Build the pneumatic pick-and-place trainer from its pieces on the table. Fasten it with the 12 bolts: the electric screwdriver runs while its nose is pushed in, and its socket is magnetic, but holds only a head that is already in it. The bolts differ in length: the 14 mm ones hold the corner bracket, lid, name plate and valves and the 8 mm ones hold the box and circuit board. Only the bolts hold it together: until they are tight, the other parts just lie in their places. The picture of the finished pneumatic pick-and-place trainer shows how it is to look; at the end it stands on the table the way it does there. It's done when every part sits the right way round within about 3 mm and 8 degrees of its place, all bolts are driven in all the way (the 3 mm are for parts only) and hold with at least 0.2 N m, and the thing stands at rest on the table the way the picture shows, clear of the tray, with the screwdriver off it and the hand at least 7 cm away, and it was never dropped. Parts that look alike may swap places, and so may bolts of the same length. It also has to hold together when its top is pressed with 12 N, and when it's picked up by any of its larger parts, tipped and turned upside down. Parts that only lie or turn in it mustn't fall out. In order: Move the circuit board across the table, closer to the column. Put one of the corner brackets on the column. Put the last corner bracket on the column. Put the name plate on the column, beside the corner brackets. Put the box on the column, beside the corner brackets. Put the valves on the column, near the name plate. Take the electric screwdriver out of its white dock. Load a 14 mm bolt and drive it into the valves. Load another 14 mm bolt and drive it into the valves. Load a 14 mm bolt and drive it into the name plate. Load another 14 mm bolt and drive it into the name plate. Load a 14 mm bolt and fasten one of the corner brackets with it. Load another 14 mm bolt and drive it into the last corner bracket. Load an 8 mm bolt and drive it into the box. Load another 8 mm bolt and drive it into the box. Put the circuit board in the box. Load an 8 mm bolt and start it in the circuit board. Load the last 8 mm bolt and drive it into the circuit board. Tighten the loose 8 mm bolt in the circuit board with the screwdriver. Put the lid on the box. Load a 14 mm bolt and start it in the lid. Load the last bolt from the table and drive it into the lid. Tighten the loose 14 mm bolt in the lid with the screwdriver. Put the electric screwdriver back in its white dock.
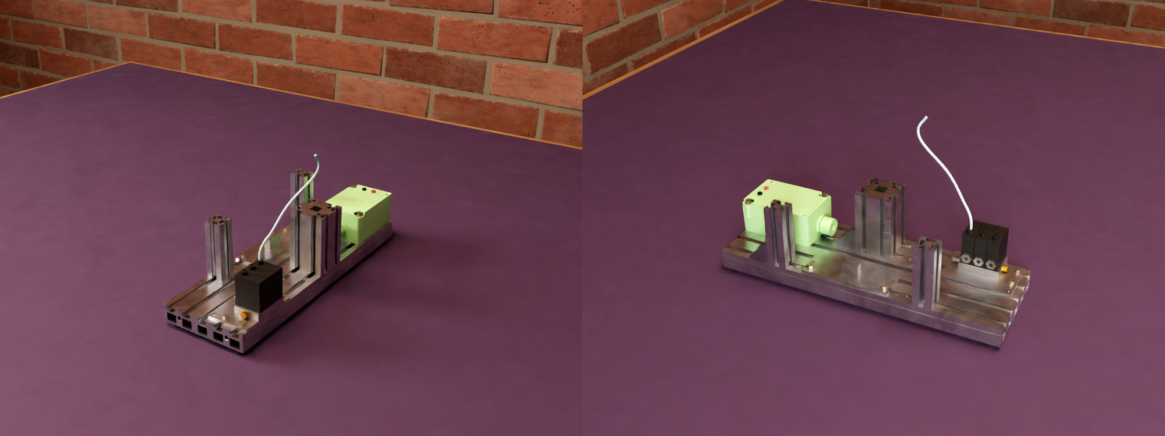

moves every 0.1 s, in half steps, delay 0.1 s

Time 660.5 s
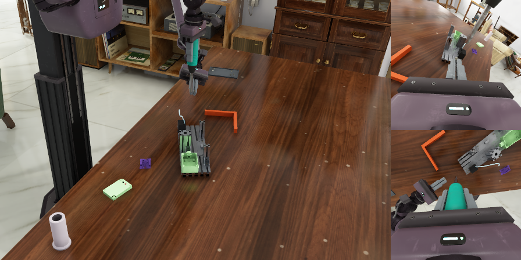C532 R499646599501600501457501410036e456553542 L501687610499527404403475494002e477605719

L490490451491508465500
L493494464497504484500
L496496480
L498498491500500500500
